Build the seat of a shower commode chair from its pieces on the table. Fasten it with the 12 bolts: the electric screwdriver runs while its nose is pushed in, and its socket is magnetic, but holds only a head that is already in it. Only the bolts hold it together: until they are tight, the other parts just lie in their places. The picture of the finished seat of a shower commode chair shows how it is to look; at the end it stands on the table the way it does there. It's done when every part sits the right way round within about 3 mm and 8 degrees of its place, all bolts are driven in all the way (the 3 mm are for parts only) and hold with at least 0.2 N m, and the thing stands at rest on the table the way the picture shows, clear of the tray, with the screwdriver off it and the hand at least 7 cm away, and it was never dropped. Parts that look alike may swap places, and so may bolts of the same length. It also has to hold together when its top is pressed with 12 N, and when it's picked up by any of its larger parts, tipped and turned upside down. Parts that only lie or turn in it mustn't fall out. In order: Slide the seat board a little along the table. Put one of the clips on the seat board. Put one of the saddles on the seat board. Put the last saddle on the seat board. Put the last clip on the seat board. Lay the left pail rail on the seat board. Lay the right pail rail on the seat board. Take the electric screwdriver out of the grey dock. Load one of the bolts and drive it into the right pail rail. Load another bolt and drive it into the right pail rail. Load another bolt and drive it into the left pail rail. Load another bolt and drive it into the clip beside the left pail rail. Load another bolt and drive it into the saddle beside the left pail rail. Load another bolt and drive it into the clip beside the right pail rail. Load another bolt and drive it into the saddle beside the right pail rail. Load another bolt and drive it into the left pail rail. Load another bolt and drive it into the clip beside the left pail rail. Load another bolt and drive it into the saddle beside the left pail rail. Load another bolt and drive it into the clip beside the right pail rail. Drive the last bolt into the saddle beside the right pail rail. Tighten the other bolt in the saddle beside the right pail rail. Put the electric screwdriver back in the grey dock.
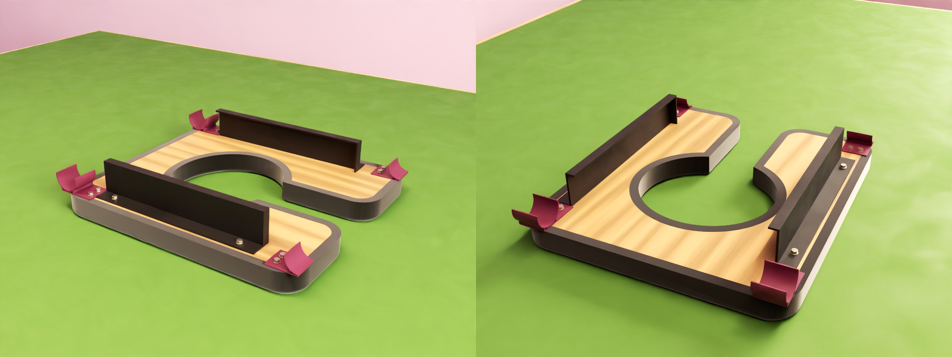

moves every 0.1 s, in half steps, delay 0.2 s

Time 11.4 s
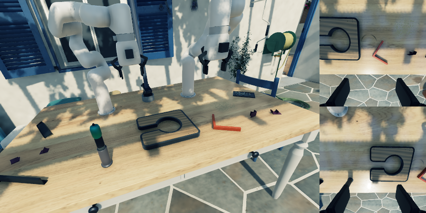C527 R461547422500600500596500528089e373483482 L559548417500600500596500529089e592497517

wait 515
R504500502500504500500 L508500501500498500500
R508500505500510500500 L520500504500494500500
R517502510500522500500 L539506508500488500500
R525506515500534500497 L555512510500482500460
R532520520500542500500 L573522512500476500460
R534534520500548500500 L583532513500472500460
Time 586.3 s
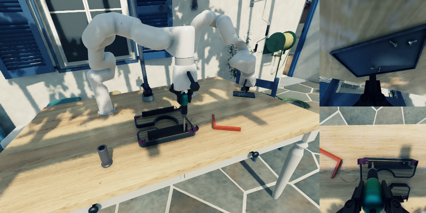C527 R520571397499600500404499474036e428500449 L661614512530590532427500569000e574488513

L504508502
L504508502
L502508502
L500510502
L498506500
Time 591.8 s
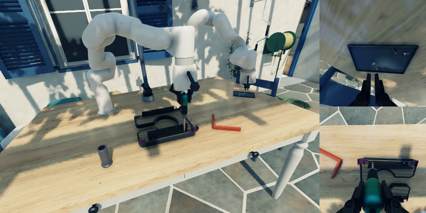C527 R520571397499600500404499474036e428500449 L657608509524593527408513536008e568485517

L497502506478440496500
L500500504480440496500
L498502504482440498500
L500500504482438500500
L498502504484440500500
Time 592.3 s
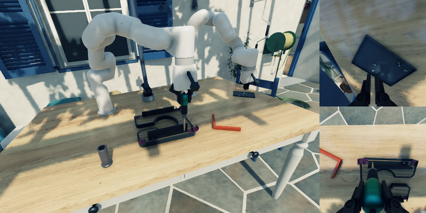C527 R520571397499600500404499474036e428500449 L657609510513597518406518472008e569485518

L498502504486438500500
L497502506486438502500
L499502506488438503500
L500502504489436505500
L498502504489438507500
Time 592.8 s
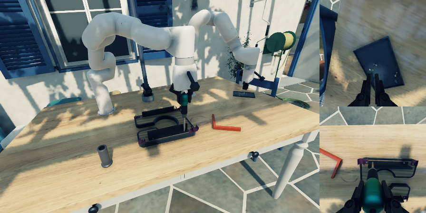C527 R520571397499600500404499474036e428500449 L656609512504599511433511426008e571486517

L499498506491436507500
L497502506493438507500
L498502502493438507500
L499502506495436509500
L500504504497444510500
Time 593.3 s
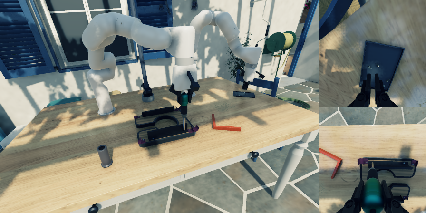C527 R520571397499600500404499474036e428500449 L656609513493600501492501400008e574487515

L496512504499450510500
L496518502499464506500
L496522502500476504500
L496520500500488504500
L498516500
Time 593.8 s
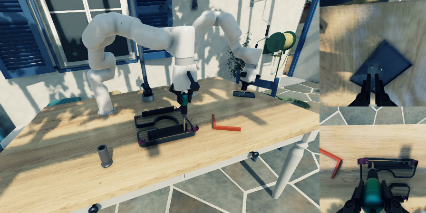C527 R520571397499600500404499474036e428500449 L655613513487599497526500404008e578489512

L500508498
hold
hold
hold
hold
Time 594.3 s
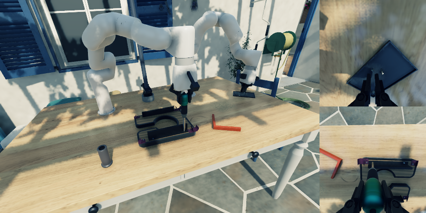C527 R520571397499600500404499474036e428500449 L655615513486599496528500404008e579490511

hold
hold
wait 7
L500502500
R500502502 L500506500500498500500
R500504502 L498510500
